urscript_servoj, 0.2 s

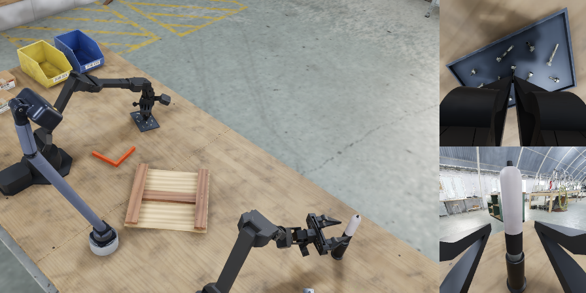R joints -4 18 124 -140 59 -24, 555 -620 160, 79 -61 0, -61 -79 1, 60. L joints 6 37 75 0 68 -39, 563 413 15, 0 0 -100, 71 70 0, 2. Camera -453 -778 1339, 59 43 -69, 66 -74 10
servoj([-0.0747, 0.3131, 2.1597, -2.4397, 1.0288, -0.4182]) # right
rq_move(22) # right
servoj([0.1127, 0.6451, 1.3128, 0.0002, 1.1830, -0.6815]) # left
rq_move(248) # left

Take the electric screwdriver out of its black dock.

servoj([-0.1056, 0.3500, 2.0946, -2.4603, 0.9940, -0.4226]) # right
rq_move(255) # left
